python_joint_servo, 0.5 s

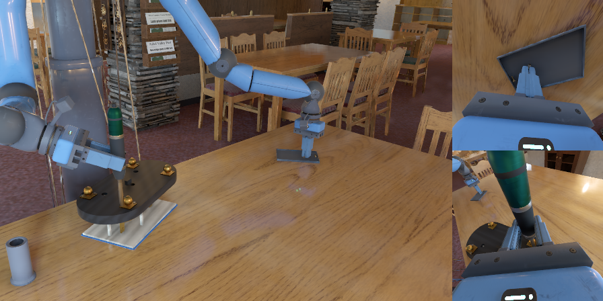R joints 14 2 101 66 -84 105, 520 -114 216, 39 84 -37, 91 -42 1, 30. L joints 55 28 53 0 -81 54, 378 632 15, 2 0 -100, -95 -32 -1, 2. Torso joints 724. Base. Camera 1291 -403 573, -74 55 -38, 58 81 3
right.servo_j([0.240, 0.026, 1.761, 1.157, -1.474, 1.841])
right.gripper.move(0.030)
left.servo_j([0.952, 0.488, 0.922, 0.002, -1.408, 0.946])
left.gripper.move(0.002)
torso.move(0.724)
base.move(0.000, 0.000, 0.000)

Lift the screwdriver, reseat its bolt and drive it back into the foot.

right.servo_j([0.234, 0.029, 1.746, 1.144, -1.467, 1.836])
right.gripper.move(0.000)
left.servo_j([0.950, 0.492, 0.912, 0.001, -1.405, 0.949])
left.gripper.move(0.000)
